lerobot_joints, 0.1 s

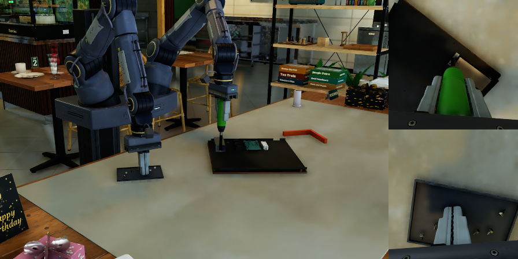R joints -9 52 -27 107 0 16 13, 455 -261 16, 8 -3 -100, -36 -93 0, 1. L joints -12 52 11 82 -32 58 -65, 528 49 150, -1 -1 -100, -97 25 0, 31. Torso joints 531. Base. Camera 1395 -1073 546, -63 71 -30, 75 67 1
{"right_j1.pos": -9.1, "right_j2.pos": 52.4, "right_j3.pos": -27.0, "right_j4.pos": 106.9, "right_j5.pos": 0.0, "right_j6.pos": 16.2, "right_j7.pos": 13.3, "right_grip.pos": 1, "left_j1.pos": -12.2, "left_j2.pos": 51.9, "left_j3.pos": 10.8, "left_j4.pos": 81.5, "left_j5.pos": -32.2, "left_j6.pos": 58.5, "left_j7.pos": -65.4, "left_grip.pos": 29, "t1.pos": 530.9, "forward.pos": 0.0, "left.pos": 0.0, "turn_left.pos": 0.0}

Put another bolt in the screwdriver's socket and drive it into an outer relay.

{"right_j1.pos": -9.1, "right_j2.pos": 52.5, "right_j3.pos": -27.0, "right_j4.pos": 106.9, "right_j5.pos": 0.0, "right_j6.pos": 16.1, "right_j7.pos": 13.3, "right_grip.pos": 0, "left_j1.pos": -12.2, "left_j2.pos": 52.0, "left_j3.pos": 10.8, "left_j4.pos": 81.4, "left_j5.pos": -32.1, "left_j6.pos": 58.7, "left_j7.pos": -65.5, "left_grip.pos": 0, "t1.pos": 530.9, "forward.pos": -0.1, "left.pos": -0.1, "turn_left.pos": 0.0}
